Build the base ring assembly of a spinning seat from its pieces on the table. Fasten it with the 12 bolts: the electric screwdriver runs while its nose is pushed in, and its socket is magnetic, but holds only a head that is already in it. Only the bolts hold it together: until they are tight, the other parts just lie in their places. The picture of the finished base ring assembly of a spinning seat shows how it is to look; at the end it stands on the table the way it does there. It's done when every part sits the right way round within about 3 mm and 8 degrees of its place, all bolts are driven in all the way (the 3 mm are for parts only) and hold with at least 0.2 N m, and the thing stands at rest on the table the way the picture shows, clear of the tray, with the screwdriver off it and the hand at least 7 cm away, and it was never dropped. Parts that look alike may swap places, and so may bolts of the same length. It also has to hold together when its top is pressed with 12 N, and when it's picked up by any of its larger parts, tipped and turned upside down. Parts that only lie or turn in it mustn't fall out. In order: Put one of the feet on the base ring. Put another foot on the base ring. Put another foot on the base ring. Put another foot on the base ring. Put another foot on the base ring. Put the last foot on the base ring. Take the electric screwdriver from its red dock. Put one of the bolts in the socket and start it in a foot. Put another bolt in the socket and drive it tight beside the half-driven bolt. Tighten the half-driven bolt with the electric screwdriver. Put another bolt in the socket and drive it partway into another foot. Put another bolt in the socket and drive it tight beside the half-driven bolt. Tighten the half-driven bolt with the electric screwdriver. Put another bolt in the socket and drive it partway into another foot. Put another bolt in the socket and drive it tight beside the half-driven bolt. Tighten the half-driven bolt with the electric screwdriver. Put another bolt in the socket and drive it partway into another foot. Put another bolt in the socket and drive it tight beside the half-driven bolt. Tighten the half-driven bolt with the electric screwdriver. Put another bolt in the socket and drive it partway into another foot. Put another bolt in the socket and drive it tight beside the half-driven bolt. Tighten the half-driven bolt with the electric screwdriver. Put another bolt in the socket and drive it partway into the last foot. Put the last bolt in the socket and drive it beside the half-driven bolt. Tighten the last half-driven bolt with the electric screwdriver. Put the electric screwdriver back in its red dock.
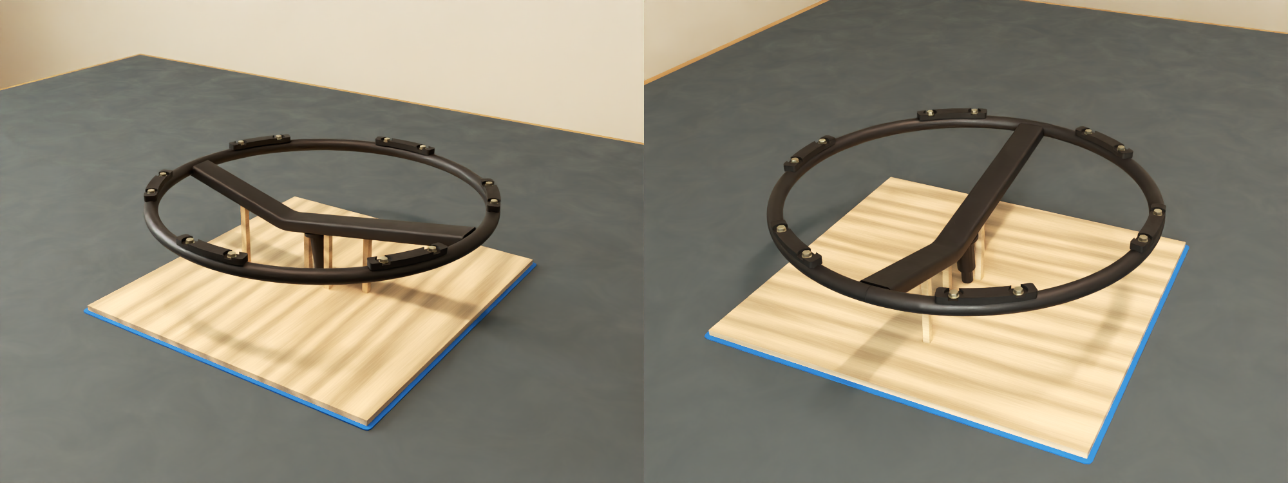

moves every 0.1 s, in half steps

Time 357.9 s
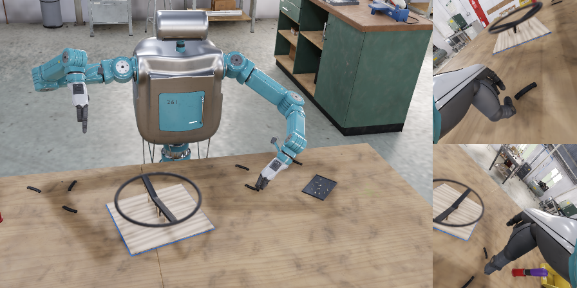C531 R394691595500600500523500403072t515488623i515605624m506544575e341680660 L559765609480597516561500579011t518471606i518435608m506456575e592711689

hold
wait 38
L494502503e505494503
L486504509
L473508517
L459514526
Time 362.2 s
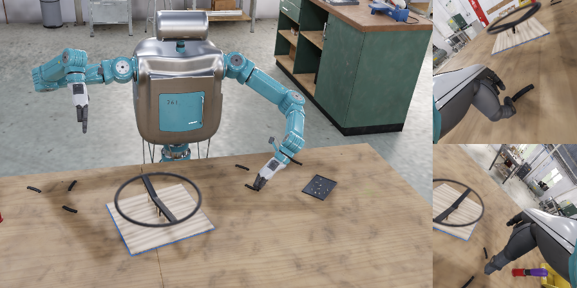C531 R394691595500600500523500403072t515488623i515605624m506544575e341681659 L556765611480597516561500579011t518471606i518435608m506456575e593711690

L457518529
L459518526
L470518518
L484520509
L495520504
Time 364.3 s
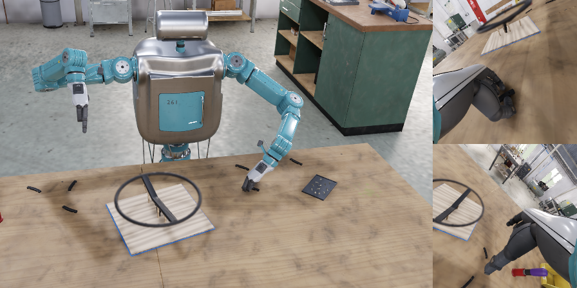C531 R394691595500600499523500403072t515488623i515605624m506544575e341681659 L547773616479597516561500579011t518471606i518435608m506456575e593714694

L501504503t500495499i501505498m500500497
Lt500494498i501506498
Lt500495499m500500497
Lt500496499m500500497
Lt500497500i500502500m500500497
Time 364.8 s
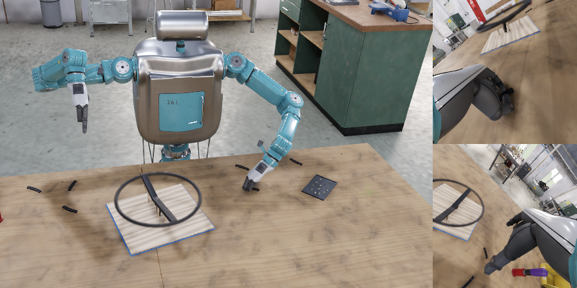C531 R394691595500600500523500403072t515488623i515605624m506544575e341681659 L547773617480597516561500579002t518465604i519441606m506456570e593714694

Lt500497500i500502500m500500497
Lt500499500m500500497
Lt500498500i500502500m500500497
L501504498t500497499i500503499m500500497
Lt500496499i500504499m500500497
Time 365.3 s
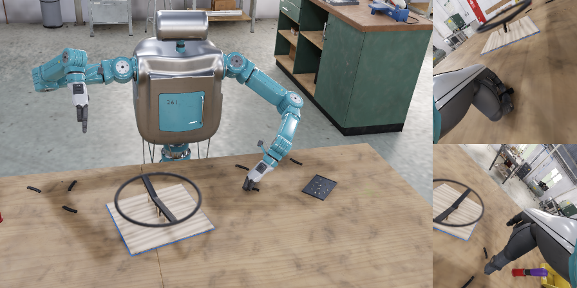C531 R394691595500600499523499403072t515488623i515605624m506544575e341681659 L547773617480597516561500579000t518465605i519442606m506456565e593714694

L500504500m500499498
Lt500495499m500499498
L500504500
hold
hold
L500504500
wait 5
Le469554515
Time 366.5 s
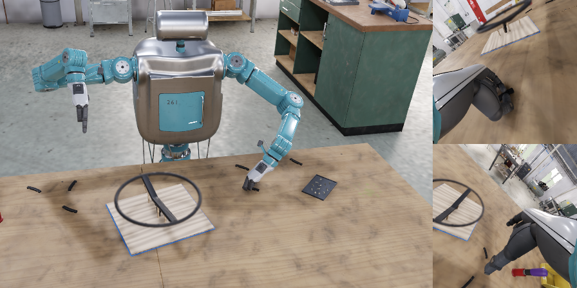C531 R394691595500600499523500403072t515488623i515605624m506544575e341681659 L547773616480597516561500579001t518464605i518442607m506455563e593714694

hold
L501504503500500500500i501505498
L502504501
hold
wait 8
R502500501
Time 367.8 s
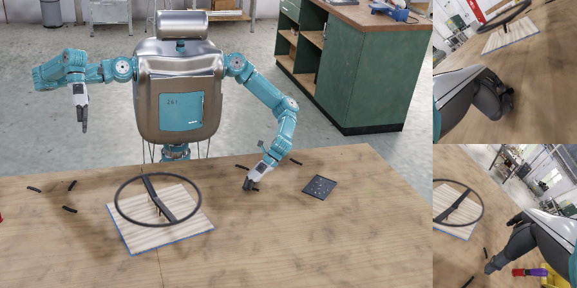C531 R394691595500600499523500403072t515488623i515605624m506544575e341680660 L547773616480597515561500579000t518464606i519442607m506455563e589721696

R507502499502502496500 L502498501
R516506500505504491500t500503501i500491502 L502490501
R529510497510506485500t500509502i500486502 L498476499502498501500
R539512499513510480500t500511501i500484497 L495464497503496504500
R552516496516512475500t500512500i500488492 L490460493504492509500
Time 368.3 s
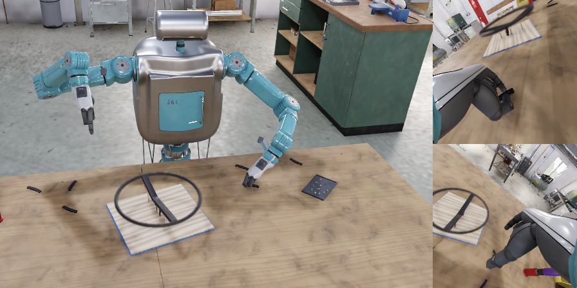C531 R402693595513599507518505402053t515498625i515588624m506544575e344685654 L546768616478596516559500580000t518464606i519442607m506455563e590719695

R559520496518514471500t500509497i500490485 L486460488509488514500
R561520497519514469500t500509492i501490486 L478464486514482521500
R561522497520514468500t500512485i501490491 L476468485516478525500
R560524498520514468500t500510485i501490496 L475470484515478526500
R560526498519514469500t501511489 L475470484515478526500
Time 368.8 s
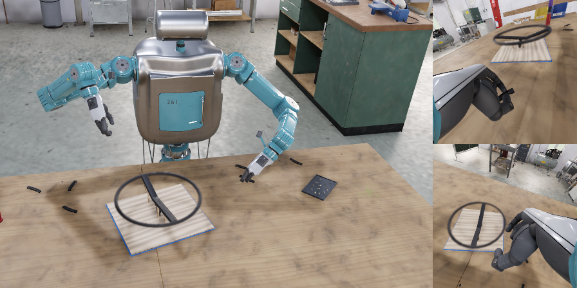C531 R419699595542589521508519402028t516515609i517572608m506544575e350694646 L539758612455587522544500590000t518464606i519442607m506455563e589719693

R560526498519514469500t501511496i501495500 L475470484516476525500
R561526497519514469500t501510498i500496500 L473472483516476525500
R562526495519514469500t500503499i500497500 L471472482515478526500
R564526496517514468500i500498500 L473472483515478526500
R563524498517514468500t500501500 L473470483515476526500
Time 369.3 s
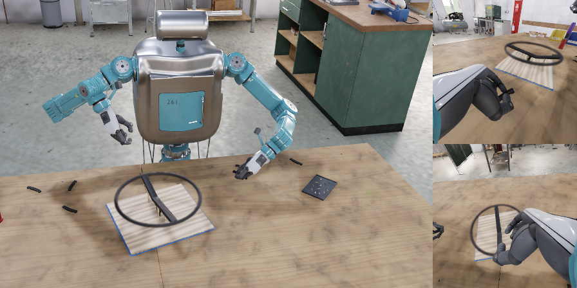C531 R437705595567568528504535406017t517524606i517567608m506544574e356704643 L531750608432570521525495597000t518464606i519442607m506455563e587721691

R564524500520516468500t501503500 L472470485515476526500
R564524500520516468500t500499500i500499500 L472470485516476525500
R562526499519514469500t500503499i501495498m500500498 L472470485516478525500
R564526500519514469500t501507498i502491497m500500497 L470470484515478526500
R564526500519514469500t501510497i502490496m500500497 L468470483515476526500
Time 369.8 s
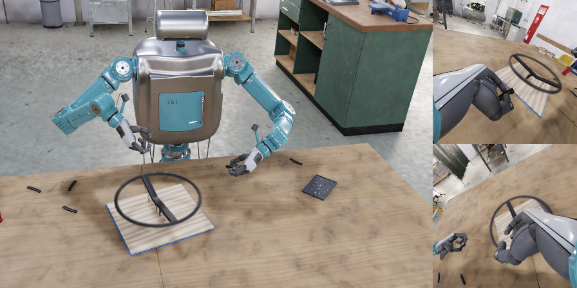C531 R455710595587541528504551414007t517530605i519560606m506544572e363716643 L523740603414549513506484599000t518464606i519442607m506455563e585723690

R565526501519514469500t500499501i499504501m500500502 L470472484515476526500
R564526500519516469500i498508503m500500502 L472474485516476525500
R563528502519516469500m500500502 L469472486516476525500
R564528503517514468500t500498501m500500501 L468470487515476526500
R565526501519514469500 L468472487515478526500t500495497
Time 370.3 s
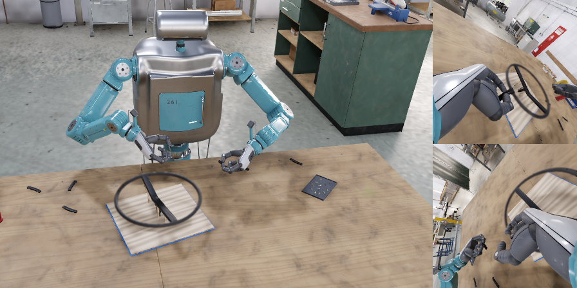C531 R472716595597510521510563423013t517527606i517567608m506543574e374731647 L514732598403526498490470595000t518464606i519442607m506455563e583726690

R565526501519516469500 L468472487515478526500e496506495
R565526501519516469500 L469472486516476525500
R564526503519514469500 L471470487516476525500t500495498
R558522502517512473500 L469470486515476526500
R549520502514512478500 L468470487515476526500
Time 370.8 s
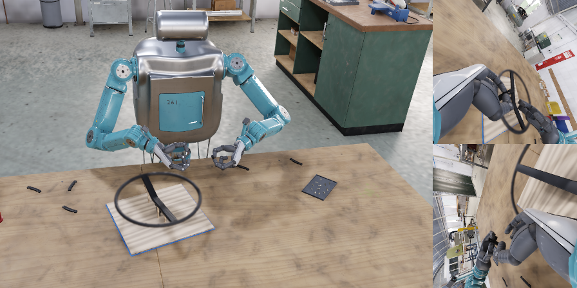C531 R489721595598481508519572433013t517527606i517567608m506543574e390744655 L506723594402504479480453586000t518464606i519442607m506455563e580729688

R534514500510510485500 L465472488515476526500
R521508500506506489500 L466472486516478525500
R509504500 L470474488515480522500
L476476489512482520500
L483484493510486515500
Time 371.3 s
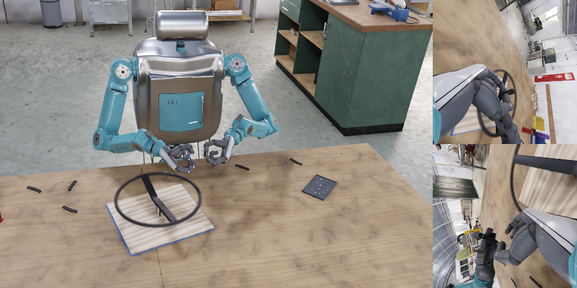C531 R493723595597474503521573435013t517527606i517567608m506543574e396747659 L499716590409488461476439575000t518464606i519442607m506455563e568737686

L490490497507492508500
L496496500503496504500
hold
L500500500
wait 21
Lt501495498
Li501506497
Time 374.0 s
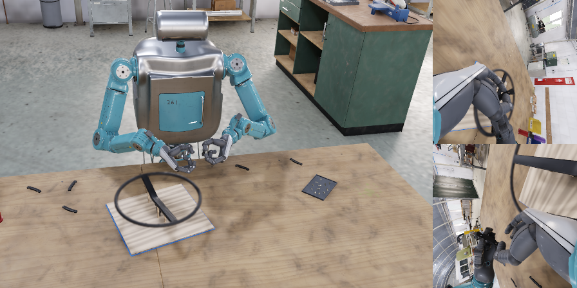C531 R493723595597475503521573435013t517527606i517567608m506543574e396747659 L498715589410487459476436573000t518464606i519442607m506455563e565739685

hold
hold
Li501505497
hold
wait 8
R502498501
